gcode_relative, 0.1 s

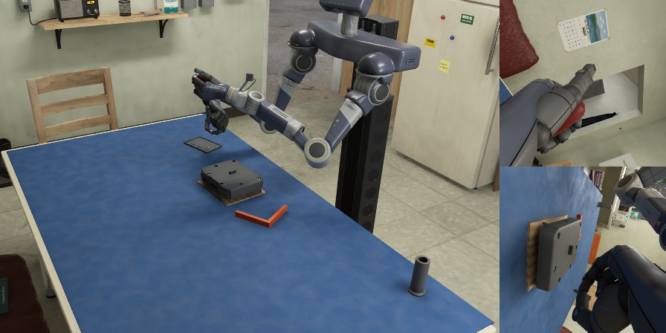R 513 -197 907, 73 41 -54, -50 87 -1, 0, tips 18 39 106, 19 52 108, 7 45 62, -10 43 56, -22 42 51. L 575 -183 1166, 23 -87 43, -97 -24 4, 0, tips 69 -94 79, 21 -47 90, 5 -36 80, -11 -30 66, -28 -39 73. Base. Camera 1361 1496 1728, -46 -76 -45, -86 51 2

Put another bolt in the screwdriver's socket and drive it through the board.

T1 G91 G1 X1.9 Y3.2 Z1.2 A-0.3 B-1.5 C1.5 S0.0
T2 G91 G1 X-0.7 Y0.0 Z-2.7 A-0.1 B0.3 C0.9 S0.2
